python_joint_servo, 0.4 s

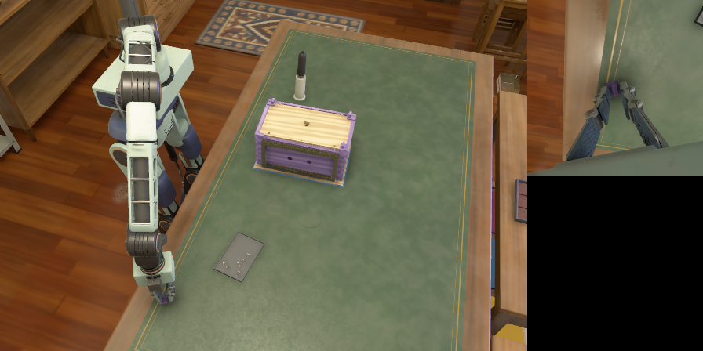R joints 58 72 -11 66 15 43 -10, 293 -554 789, 0 -1 -100, 89 45 -1, 20. Torso joints 448. Base. Camera 738 -1001 2000, -20 60 -77, 95 31 -1
arm.servo_j([1.019, 1.255, -0.190, 1.160, 0.259, 0.747, -0.171])
arm.gripper.move(0.020)
torso.move(0.448)
base.move(0.000, 0.000, 0.000)

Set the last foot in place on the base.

arm.servo_j([1.019, 1.254, -0.190, 1.161, 0.259, 0.746, -0.171])
arm.gripper.move(0.002)
